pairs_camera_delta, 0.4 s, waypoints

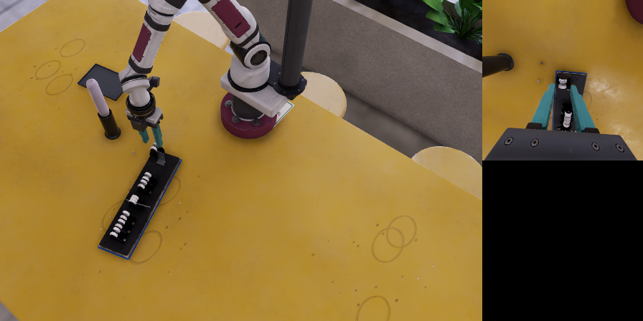R -241 -54 1235, 0 53 85, 93 30 -19, 30. Camera 1875, 0 -52 -85

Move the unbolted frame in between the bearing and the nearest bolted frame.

position x=-1 y=+12 z=+22 rotation rx=+0.5 ry=+0.1 rz=+0.0
